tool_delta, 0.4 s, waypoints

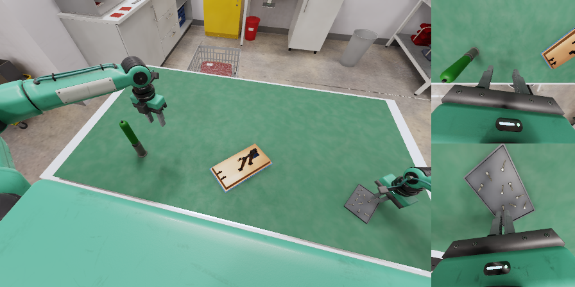R 665 736 234, 1 100 0, -33 0 94, 7. L -232 520 471, 3 100 -4, 93 -4 -37, 44. Base. Camera 772, 0 82 57, 100 0 0

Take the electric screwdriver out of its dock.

R500500500500500500502 L468418469503502488508
